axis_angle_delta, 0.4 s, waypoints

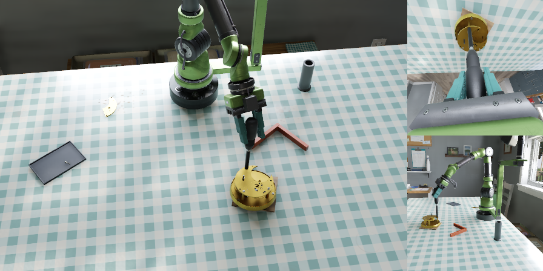R 405 119 979, 55 16 -82, -28 96 0, 39. Camera 1229 -98 1974, -64 7 -76, 11 99 0

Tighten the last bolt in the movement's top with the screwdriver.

position: 3.3 1.9 2.0; rotation: 0.03 0.08 -1.00 0.5; gripper: 2.9
